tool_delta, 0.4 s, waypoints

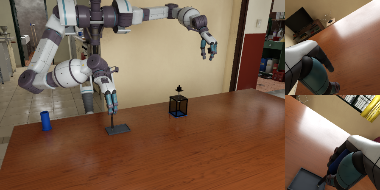R -152 408 946, 8 99 -14, 36 -16 -92, 17, tips 21 37 153, 33 75 154, 9 74 154. L 435 228 1421, 0 100 0, -55 0 84, 19, tips 21 -31 153, 23 -85 155, 8 -54 93. Base. Camera 522, 0 33 94, 100 0 0

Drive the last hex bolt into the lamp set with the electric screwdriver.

R501498507500500500485t504521493i498485494m500494498 L500500500500500500499t500500500i500500500m500500499 B500500500
